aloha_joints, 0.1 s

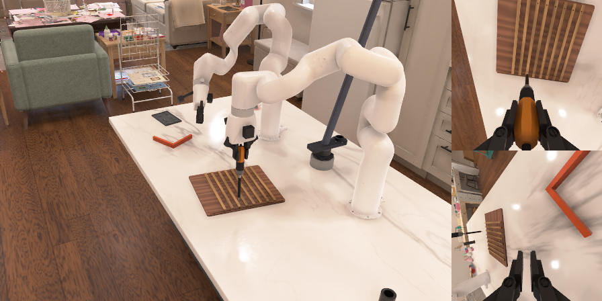R joints -53 -6 13 149 53 63 -58, 391 -415 885, 33 64 -69, -17 -68 -71, 11. L joints 27 0 0 116 0 64 -63, 476 115 995, 0 0 -100, -100 0 0, 27. Camera 1141 1253 1740, -41 -77 -49, -89 46 2
[0.476, -0.008, 0.001, 2.031, 0.001, 1.119, -1.092, 0.30, -0.918, -0.106, 0.224, 2.599, 0.933, 1.106, -1.020, 0.12]

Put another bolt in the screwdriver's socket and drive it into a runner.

[0.476, -0.009, 0.001, 2.030, 0.001, 1.119, -1.092, 0.01, -0.925, -0.094, 0.223, 2.572, 0.901, 1.085, -0.879, 0.12]
